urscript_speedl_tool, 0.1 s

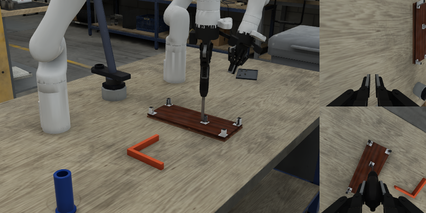R 150 366 1198, 1 100 0, -21 0 -98, 28. L 309 466 1552, -33 91 -26, -69 -42 -59, 11. Camera 571, 0 38 92, 100 -1 0

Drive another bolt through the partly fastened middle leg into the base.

speedl(in_tool([0.000, 0.000, 0.000, 0.00, 0.00, 0.00]), a=5) # right
rq_move(255) # right
speedl(in_tool([-0.075, -0.213, -0.041, 0.45, 0.10, -1.17]), a=5) # left
rq_move(222) # left
